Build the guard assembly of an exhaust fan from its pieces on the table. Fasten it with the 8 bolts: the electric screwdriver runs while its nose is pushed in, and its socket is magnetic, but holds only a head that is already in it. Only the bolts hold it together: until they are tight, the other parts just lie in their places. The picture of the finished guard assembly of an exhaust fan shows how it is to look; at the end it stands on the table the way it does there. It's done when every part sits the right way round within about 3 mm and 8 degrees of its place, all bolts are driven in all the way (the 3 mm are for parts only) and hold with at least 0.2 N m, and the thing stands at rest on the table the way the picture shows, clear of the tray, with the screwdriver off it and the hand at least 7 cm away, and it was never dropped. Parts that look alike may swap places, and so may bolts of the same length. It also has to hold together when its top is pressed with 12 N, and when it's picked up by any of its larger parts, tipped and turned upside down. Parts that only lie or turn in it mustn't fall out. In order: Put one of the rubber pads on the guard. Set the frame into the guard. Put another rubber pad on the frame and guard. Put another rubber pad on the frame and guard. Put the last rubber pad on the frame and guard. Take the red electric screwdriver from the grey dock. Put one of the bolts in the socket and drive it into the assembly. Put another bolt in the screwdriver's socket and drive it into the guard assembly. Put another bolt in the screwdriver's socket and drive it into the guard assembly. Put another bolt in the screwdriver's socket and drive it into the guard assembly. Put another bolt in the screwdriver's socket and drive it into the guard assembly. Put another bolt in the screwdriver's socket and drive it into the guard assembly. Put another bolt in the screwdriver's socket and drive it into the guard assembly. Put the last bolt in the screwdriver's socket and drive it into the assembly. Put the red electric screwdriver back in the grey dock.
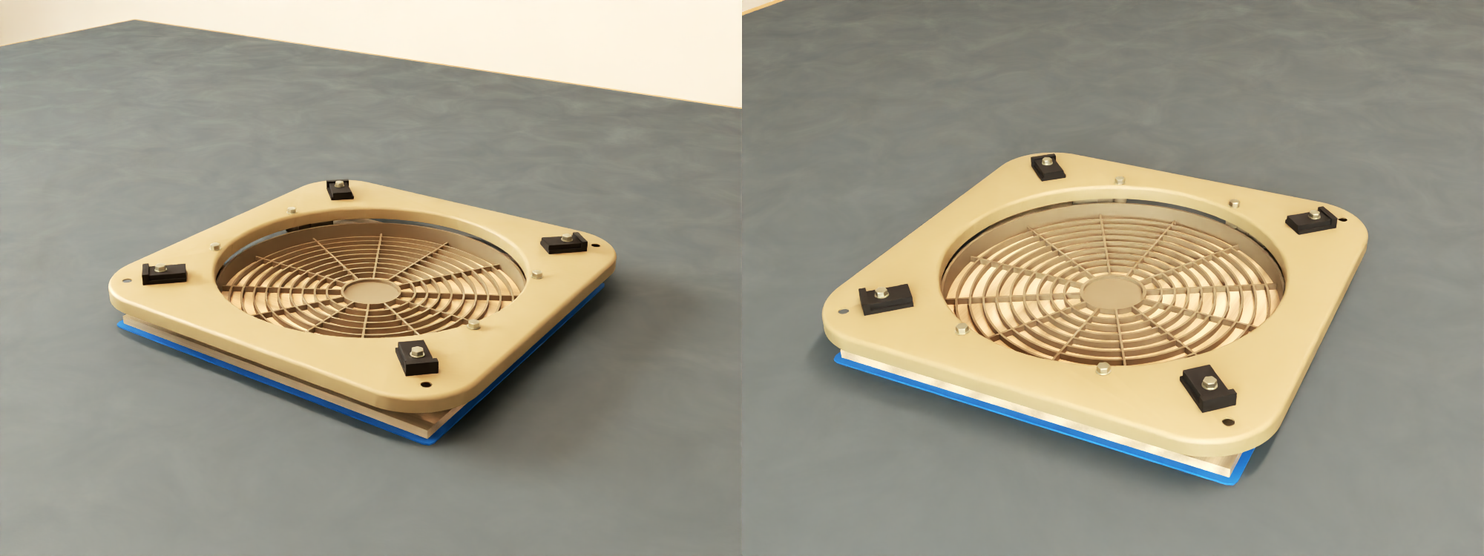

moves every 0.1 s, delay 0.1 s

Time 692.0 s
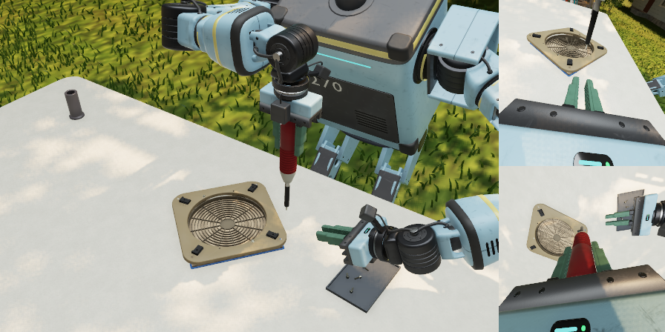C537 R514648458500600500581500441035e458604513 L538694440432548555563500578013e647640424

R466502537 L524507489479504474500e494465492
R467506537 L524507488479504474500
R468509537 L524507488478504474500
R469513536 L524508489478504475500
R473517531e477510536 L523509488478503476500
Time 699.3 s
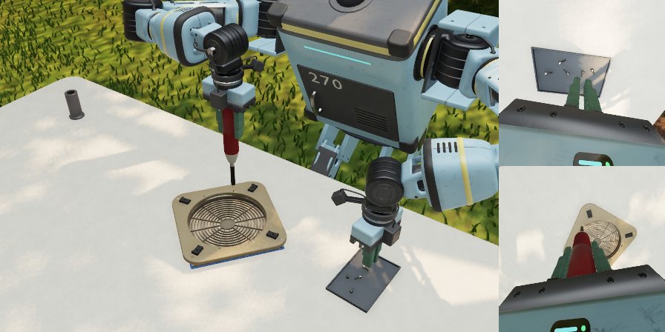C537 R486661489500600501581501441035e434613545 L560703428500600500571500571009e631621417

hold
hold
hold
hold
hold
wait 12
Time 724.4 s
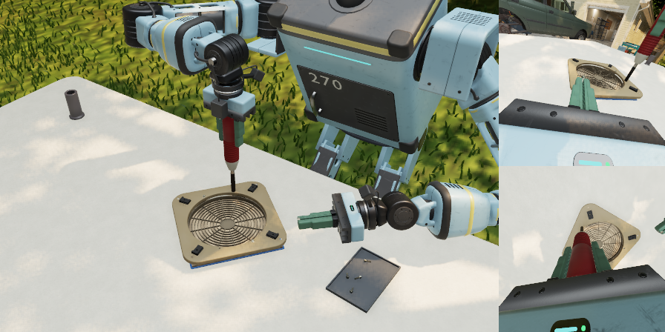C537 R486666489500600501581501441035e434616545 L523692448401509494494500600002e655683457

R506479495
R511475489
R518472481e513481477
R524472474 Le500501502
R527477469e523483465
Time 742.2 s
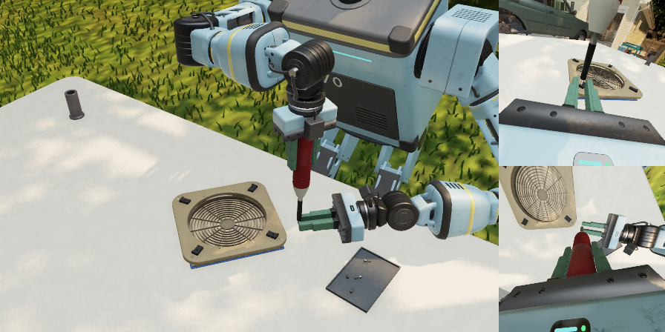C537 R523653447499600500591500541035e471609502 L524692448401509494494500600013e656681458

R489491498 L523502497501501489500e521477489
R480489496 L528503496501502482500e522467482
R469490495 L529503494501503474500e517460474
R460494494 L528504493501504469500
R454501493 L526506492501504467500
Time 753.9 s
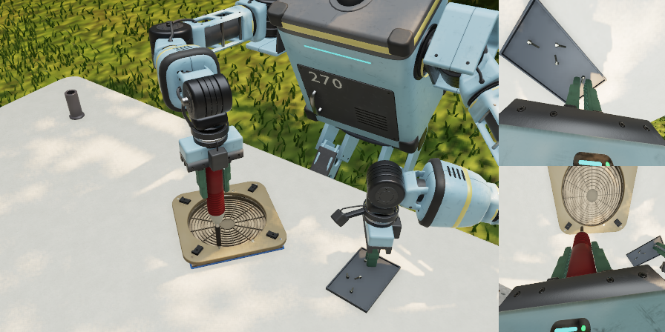C537 R480664440499600500591501541035e455617513 L562710434500600500509500600009e639662430

hold
R500502500
L500501500500500500491
hold
hold
hold
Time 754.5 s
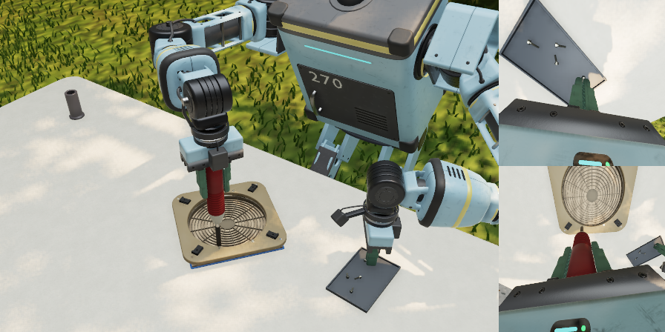C537 R480664440499600500591501541035e455617513 L562710435500600500509500600002e639662430

hold
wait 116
R500500500
R500497501
R501496501
hold
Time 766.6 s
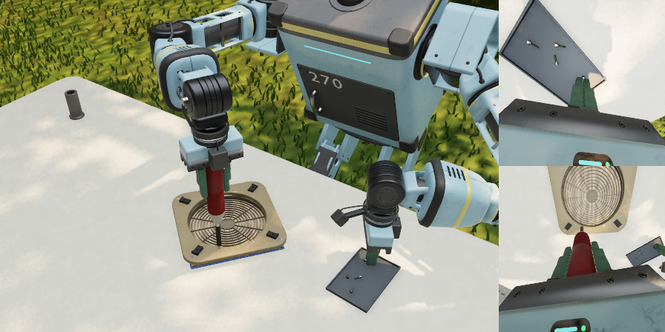C537 R480663441499600501591500541035e455617513 L562710435500600500509500600002e639662430

R501499499
R500503499
R500504500
hold
hold
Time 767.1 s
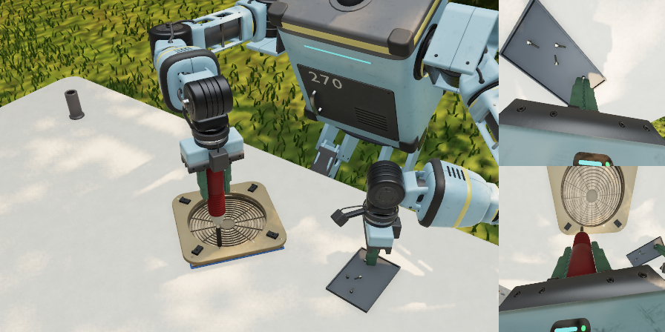C537 R480665440499600500591500541035e455618513 L562710434500600500509500600002e639662430

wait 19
R500500500
R500501500
R500501500
R500501500
R500501500
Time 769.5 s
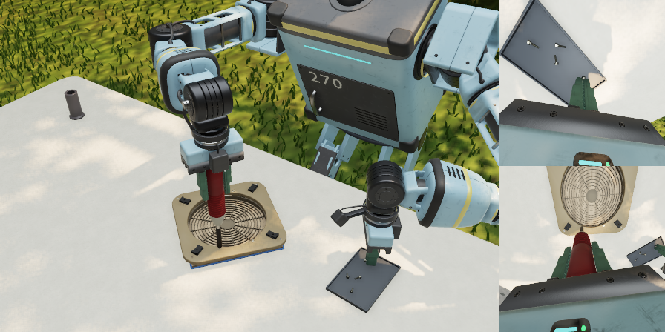C537 R480665440499600500591500541035e455618513 L562710434500600500509500600002e639662430

hold
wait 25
L500500499
R500503499e501498500 L498496500500501502500
R500505499 L495489500501503504500
R500505500 L490484501502506510500
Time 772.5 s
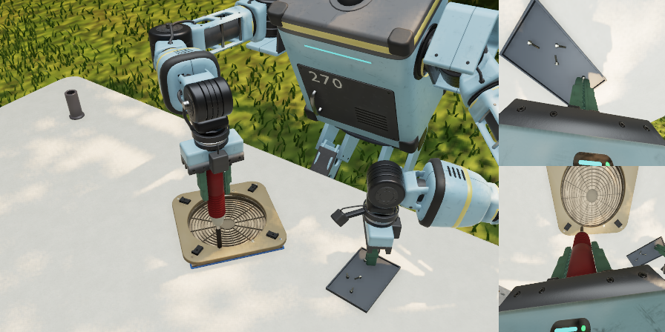C537 R480666440499600501591500541035e455617513 L562709434498600500510500599002e640661430

R500505500 L484482503503510517500
L479483504505513522500
L475487504507515524500
R500504500 L473490504508516526500
L473492505509516526500
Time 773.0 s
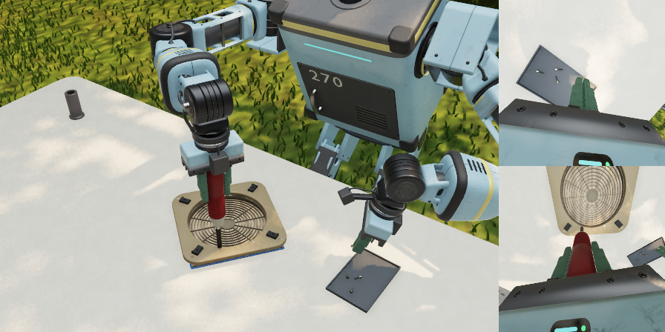C537 R480666440499600501591501541035e455618513 L551700436464592514533499594002e648658432

R500504500 L474493506511516525500
L475493507513516525500
L476493507515516524500
L477494507516516523500
L476494509517516522500
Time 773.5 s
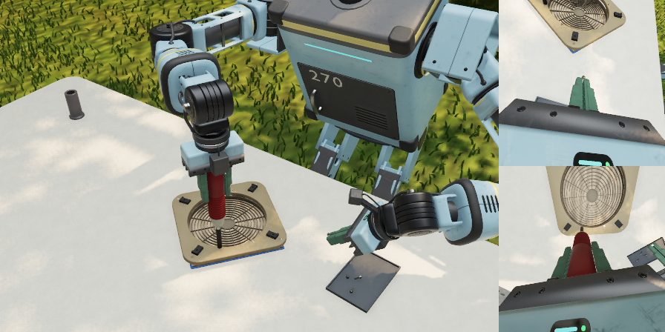C537 R480666440499600501591501541035e455618513 L537696440437561548560499580002e645667436

L477493510518516520500
L477493511518515518500
L478494512517514516500
R500504500 L483495511514511512500
L488497508510508508500
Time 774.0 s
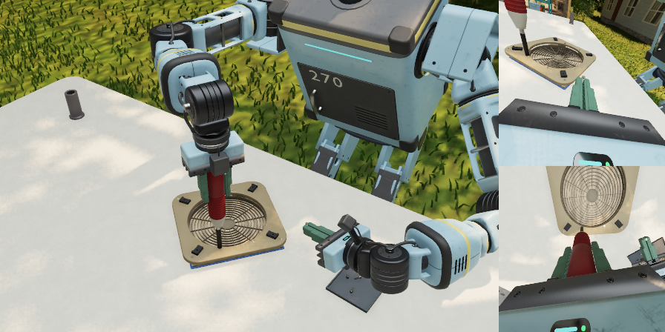C537 R480667440499600501591501541035e455618512 L525693446441517579580500560002e624680440

R499504500 L494499505505504504500
hold
R500504500
hold
hold
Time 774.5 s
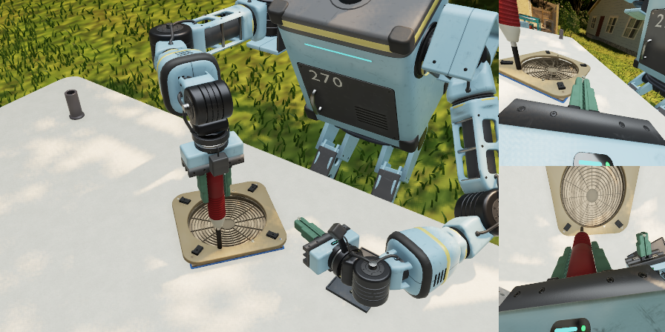C537 R480667440500600500591500541035e455618513 L523692448445509583583500555002e620681441

hold
hold
R500504500
hold
hold
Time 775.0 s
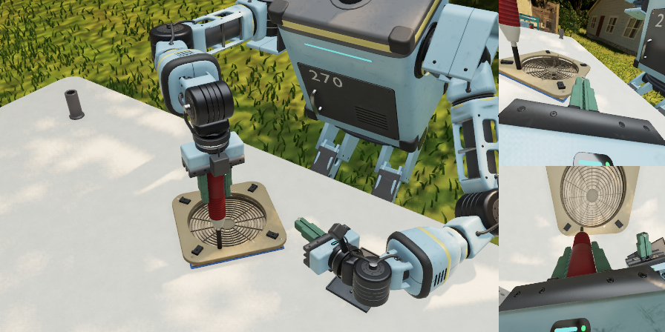C537 R480667440500600500591500541035e455618513 L523692448445509583583500556002e620681441

hold
R500504500
R500504500
hold
hold
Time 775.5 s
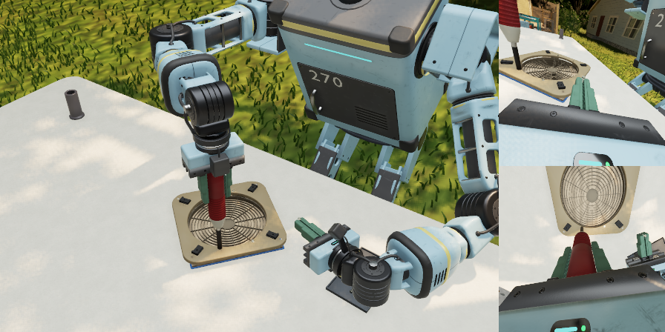C537 R480667440499600500591501541035e455618513 L523692448445509583583500556002e620681441

hold
hold
hold
hold
hold
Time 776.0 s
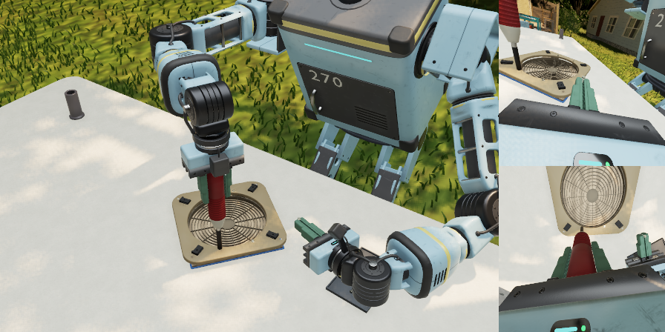C537 R480667440499600500591501541035e455618513 L523692448445509583583500555002e620681441

hold
R500502500
R500500500
R500498500
R500498500
hold
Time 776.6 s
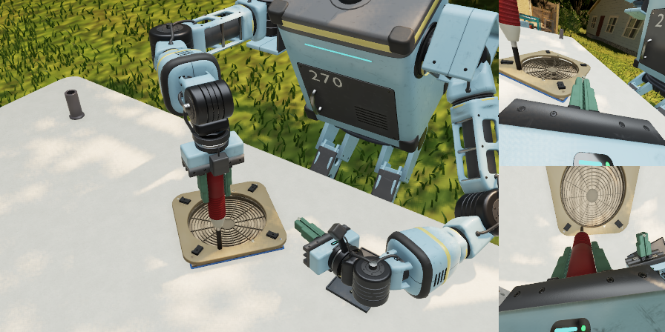C537 R480666440499600500591501541035e455618513 L523692448445509583583500556002e620682441

hold
hold
hold
hold
hold
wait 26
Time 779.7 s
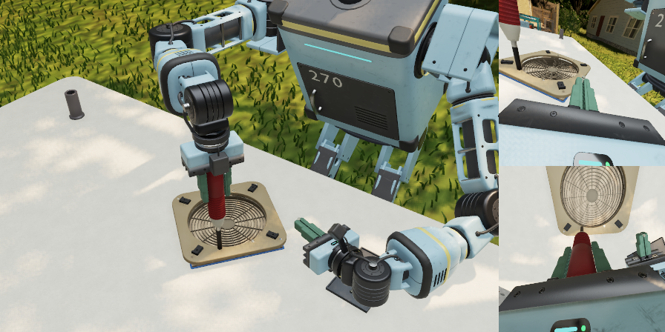C537 R480666440499600500591500541035e455618513 L523692448445509583583500556002e620681441

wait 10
R501498500
R501494500
R503487500 L500500500
R508476501
R515472503
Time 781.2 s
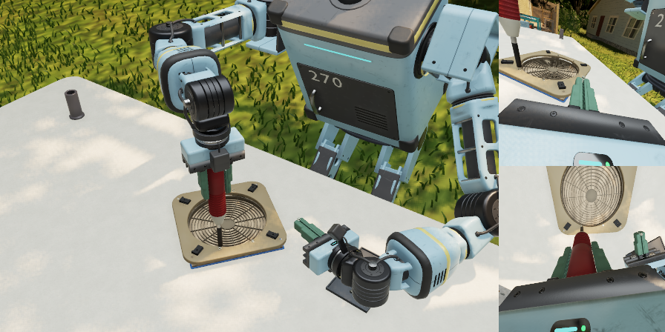C537 R482662440499600500591500541035e456616512 L523692448445509583583500555002e620681441

R524472504
R533473505e511483493
R541477506
R544482508
R547487509
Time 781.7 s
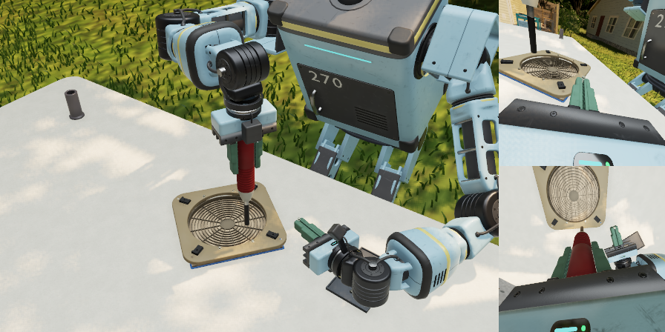C537 R500649443499600500591501541035e462608508 L523692448445509583583500556002e620682441

R547492508
R543497507
R537501506e516497491
R526504504
R515504503
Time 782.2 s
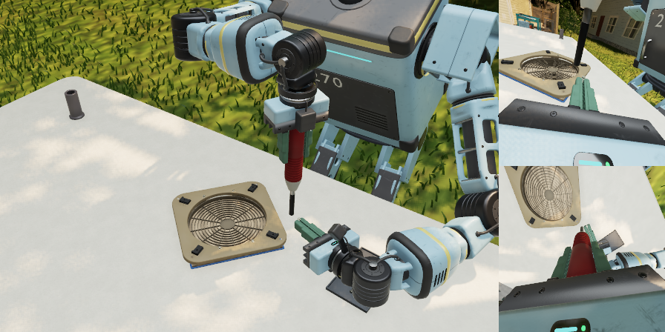C537 R522648447499600500591501541035e471607502 L523692448445509583583500556002e620681441

R506502502
hold
hold
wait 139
R501500500
R501503500
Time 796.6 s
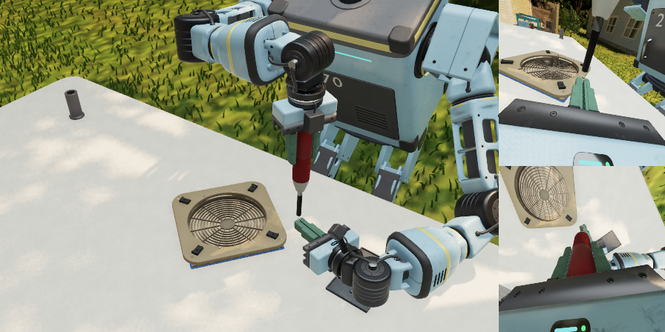C537 R523649447499600500591501541035e471607502 L523692448445509583583500556002e620681441

R500505500 L500499500
R500504500
R500503500500502500500
R500502501500508500500
R500501501500516500500
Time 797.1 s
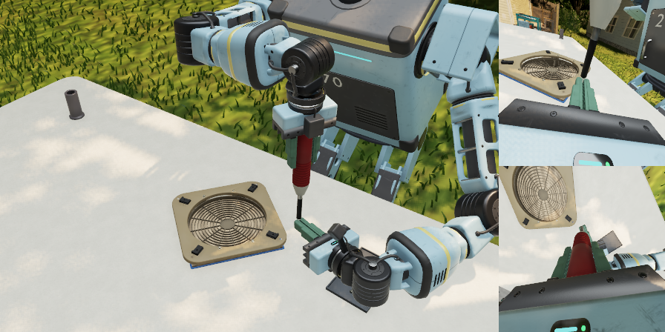C537 R523651447499600500592501538035e471609502 L523692448445509583583500555002e620681441

R500500500500525500500e499497501 L500499500
R500500500500532500500
R500500500500538500500
R500499500500540500500e500495501
R500500500500540500500
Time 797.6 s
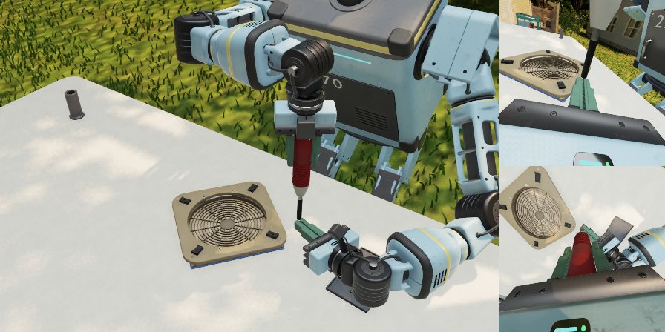C537 R523652447500600501598500482035e471607502 L523692448445509583583500556002e620682440

R500500500500536500500
R500500500500529500500
R500499500500518500500
R500499500500504500500e500497501
R500500500500496500500
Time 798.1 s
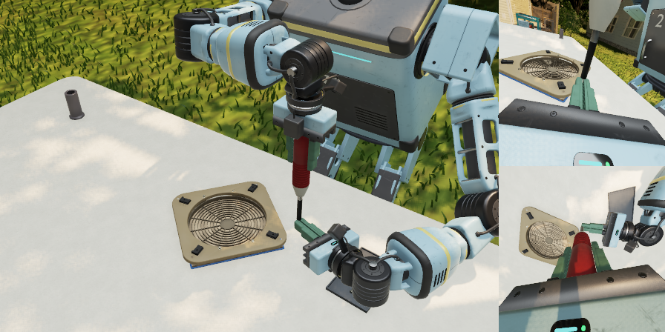C537 R523652447500600501577500436035e471606502 L523692448445509583583500555002e620682441

R500500500500495500500
R500500500500496500500
hold
hold
hold
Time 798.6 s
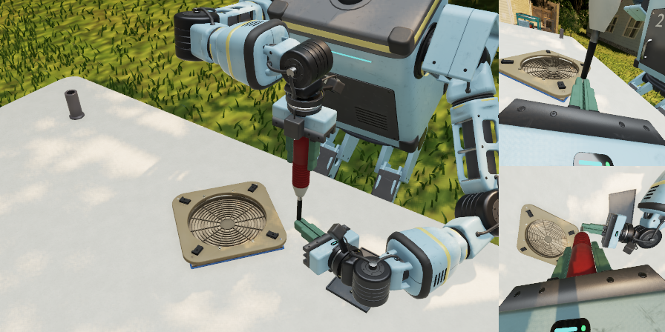C537 R523652447500600501581500441035e471607502 L523692448445509583583500556002e620682441

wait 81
L500500500500500501514
L500500500500500501511
hold
hold
R500497501 L501500499
R499496501 L504500495500500499500
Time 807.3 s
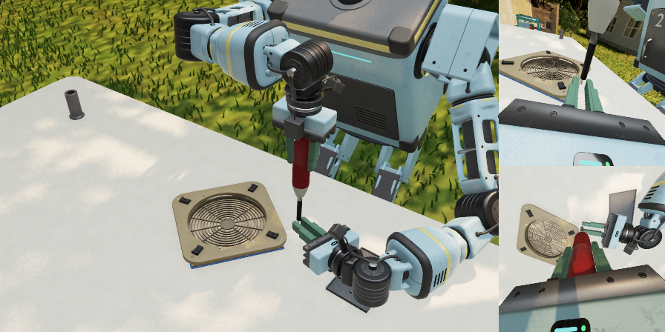C537 R523652447500600501581500441035e471607503 L523692448445509583583501555013e620682441

R495493502 L507500490498497498500
R487490506 L510500484496492496500
R476488512 L511501482493486493500
R464488517 L510502481490481490500
R456491521e466496528 L508502482489477488500
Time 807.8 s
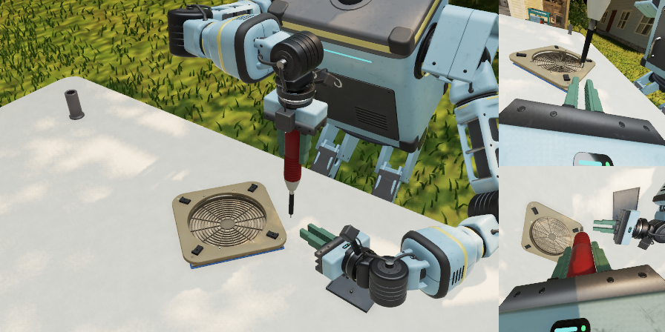C537 R515648451500600501581500442035e462605509 L528693440434520572573499568013e633678439

R452495523 L506503484489475486500e541478498
R452498523e466501533 L507504484490475484497
R454503524 L508506486492475483506e529477493
R455498521 L508500484493475484515
R455506521e476507533 L509505489496476484500
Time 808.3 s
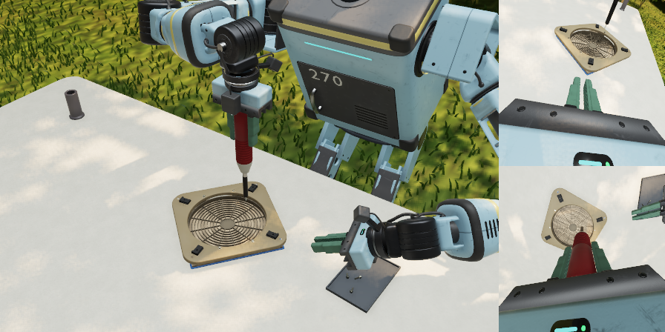C537 R490647464500600501581500441035e444608527 L532694431420553530535499594009e650664437

R455504519 L509501487497476484497e504492497
R455509520e480507535 L510504486498476483500
R456515522 L512507488500474482500e490509495
R460511520e485506534 L511500486501474482500
R466520519 L512506490504474482500
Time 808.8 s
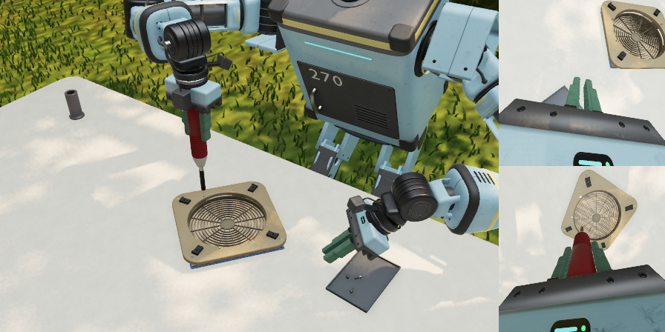C537 R465653475500600501581500441035e434613546 L537696424436577493488499599009e648663435

R477514511 L511503490505474482500
R487513506 L513506492507474482500
L513506492509474483500
L512506493511474484500
R500498500 L512506495512475485500
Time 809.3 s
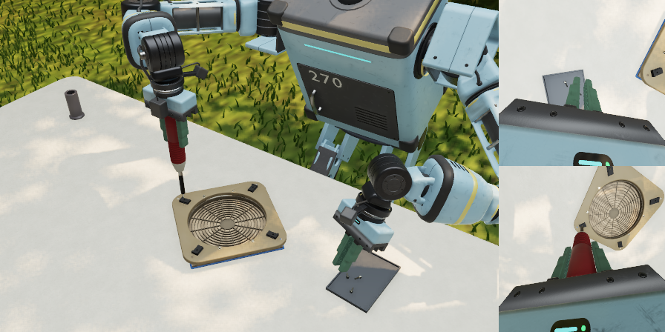C537 R456660480500600501581500442035e432616552 L543698419471594481442499582009e633667431

L512506496513476486500e478499494
L511507496513477488500e484492492
L509509497512479491500e490488491
L506508498509484494500e495488492
L504506499506490496500e498490494
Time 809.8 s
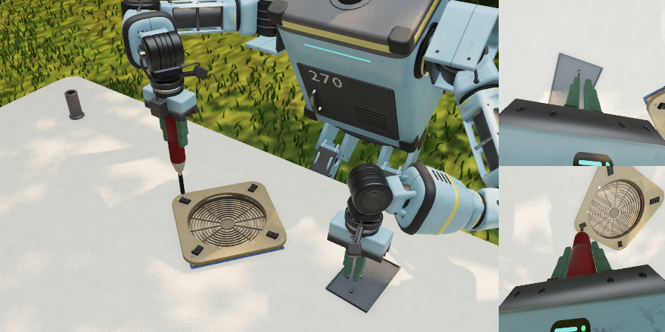C537 R456660480500600501581500441035e432616552 L549702417497600497413499550009e625663427

hold
hold
hold
hold
hold
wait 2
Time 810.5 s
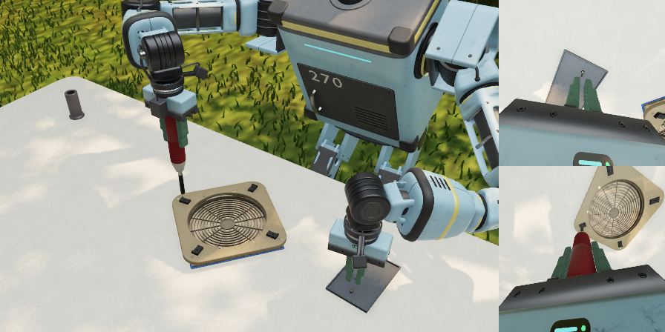C537 R456660480500600501581500441035e432616552 L549703417500600500411500545009e625661426

hold
hold
hold
hold
hold
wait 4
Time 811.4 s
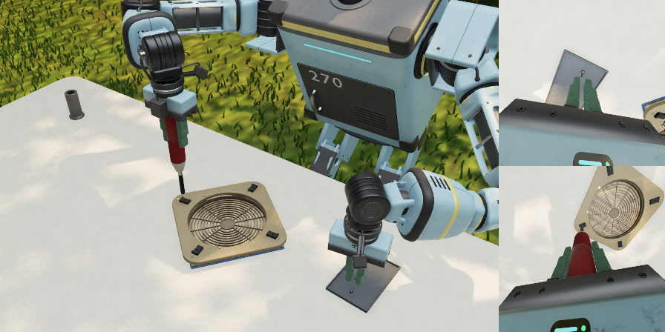C537 R456660480500600501581500441035e432616552 L549703417500600500411500545009e625661426

hold
hold
hold
hold
hold
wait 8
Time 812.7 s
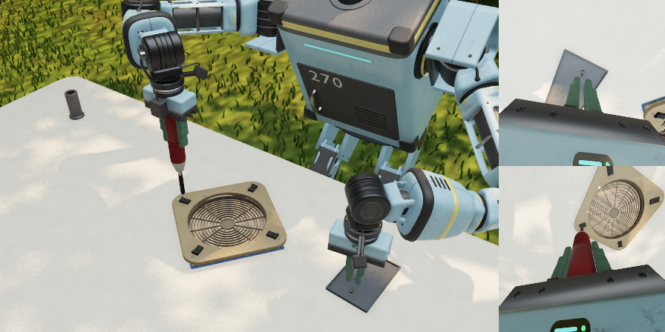C537 R456660480500600501581500441035e432616552 L549703417500600500411500545009e625661426

hold
hold
hold
hold
hold
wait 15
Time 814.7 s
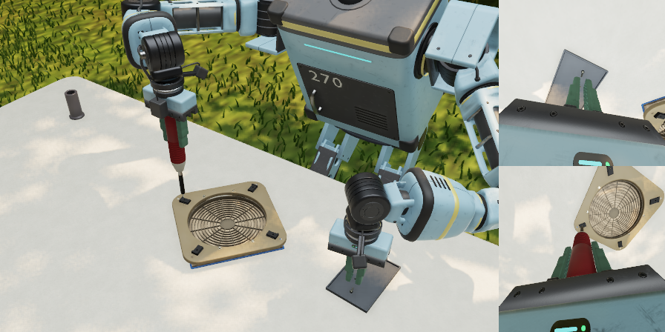C537 R456660480500600501581500441035e432616552 L549703417500600500411500545009e625661426

hold
hold
hold
hold
hold
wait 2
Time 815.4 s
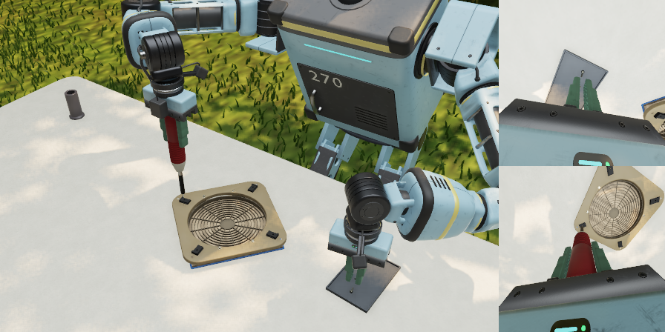C537 R456660480500600501581500441035e432616552 L549703417500600500411500545009e625661426

hold
hold
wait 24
R501499500 L500501500
R501501500 L500504500
R502503500 L500508501
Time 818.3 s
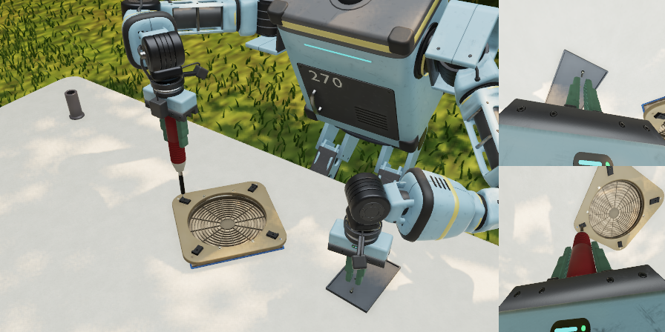C537 R456660480500600501581500441035e432616552 L549704417500600500411500545009e625662426

R501503500 L500511501
R501502499 L501511500500499500500
R500502499 L501510500
R500502500 L501508500
R500502501 L500505500
